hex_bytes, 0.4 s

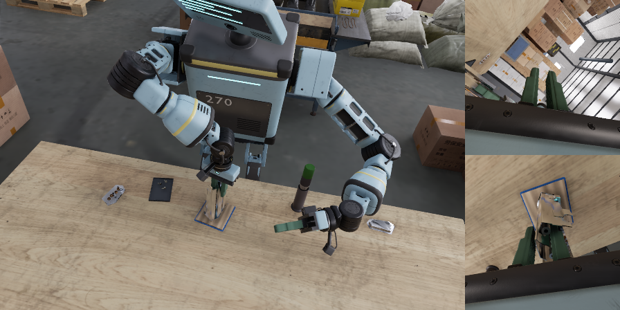R 23 865 768, 0 100 -1, -89 0 46, 21. L 194 796 580, -98 10 -19, 2 -86 -51, 13. Base. Camera 1007, 5 67 74, 100 -8 0

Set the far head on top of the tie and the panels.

80881C5597F6800862CE5800800800800800800E2B800800800
